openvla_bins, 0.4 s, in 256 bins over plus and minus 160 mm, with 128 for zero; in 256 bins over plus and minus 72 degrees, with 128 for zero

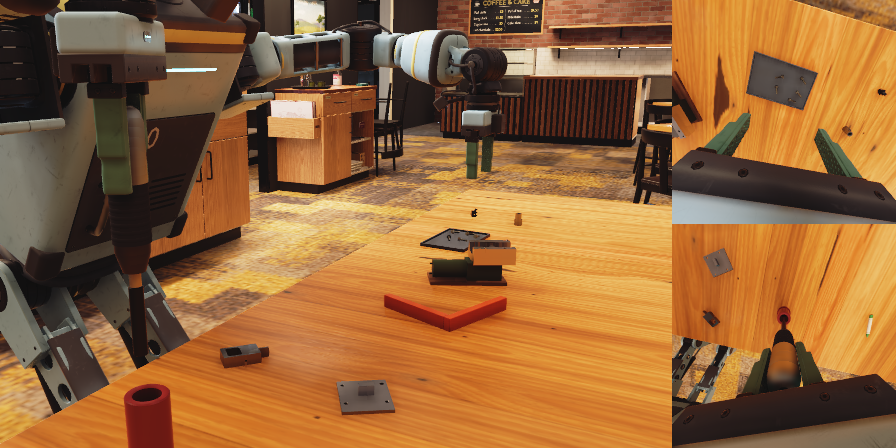R -169 -40 533, 0 97 23, -2 23 -97, 32. L 294 -112 1361, 1 97 24, 48 -21 85, 90. Base. Camera 369, -1 -97 -24

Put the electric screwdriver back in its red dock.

127 139 130 128 135 130 0 128 128 128 128 128 128 208 128 128 128
